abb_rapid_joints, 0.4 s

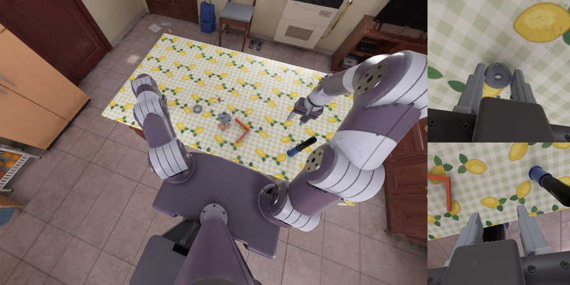R joints 5 26 12 101 0 40 0, 461 -223 293, 1 0 -100, -8 -100 0, 50. L joints 45 81 13 43 0 43 -20, 430 560 36, 0 0 -100, 42 -91 0, 38. Torso joints 794. Base. Camera -4 21 884, 35 13 -93, 35 -94 0
T_ROB_R: MoveAbsJ [5.0,26.5,12.1,101.5,-0.1,39.7,0.0], vmax, fine, tool0;
T_ROB_R: g_MoveTo 49.6;
T_ROB_L: MoveAbsJ [45.1,80.7,13.5,43.1,0.0,42.7,-20.5], vmax, fine, tool0;
T_ROB_L: g_MoveTo 37.6;
Set_torso [793.8];
Set_base [0.0,0.0,0.0];

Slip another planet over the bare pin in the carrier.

T_ROB_R: MoveAbsJ [5.0,26.5,12.1,101.5,-0.1,39.7,-0.1], vmax, fine, tool0;
T_ROB_L: MoveAbsJ [44.9,79.7,14.0,43.9,0.0,42.3,-20.3], vmax, fine, tool0;
T_ROB_L: g_MoveTo 27.2;
Set_base [0.0,-0.2,0.0];
